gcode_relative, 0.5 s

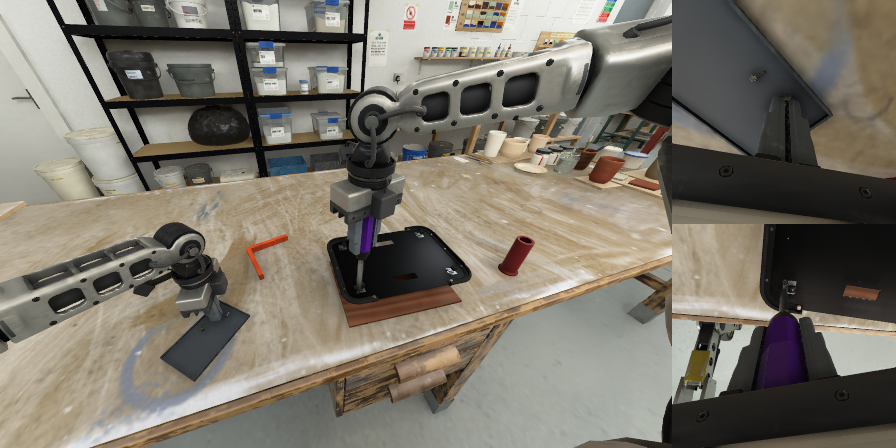R 404 -185 218, 0 1 -100, 26 -97 -1, 29. L 508 120 15, 0 0 -100, 99 -17 0, 2. Base. Head -20 35. Camera 122 -30 481, 77 -28 -57, -34 -94 0

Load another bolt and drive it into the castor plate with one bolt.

T1 G91 G1 X-0.9 Y0.7 Z-0.1 A0.0 B0.0 C0.0 S0.2
T2 G91 G1 X-4.7 Y-7.7 Z31.0 A1.6 B-1.5 C-8.3 S0.2
